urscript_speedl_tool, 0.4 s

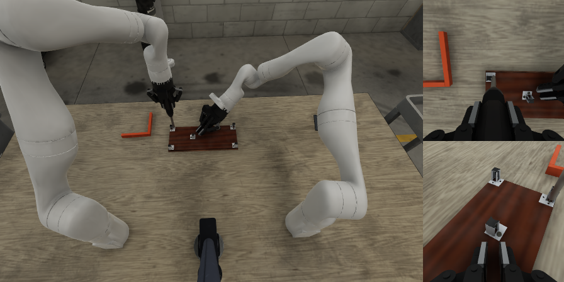R -44 774 567, -66 61 -43, -55 0 84, 13. L -176 628 590, -1 100 4, 100 0 6, 28. Camera 813, 0 84 55, 100 0 0

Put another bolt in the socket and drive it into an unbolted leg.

speedl(in_tool([0.000, 0.000, 0.000, 0.00, 0.00, 0.00]), a=5) # right
rq_move(216) # right
speedl(in_tool([0.000, 0.002, 0.007, 0.00, 0.00, 0.00]), a=5) # left
rq_move(254) # left
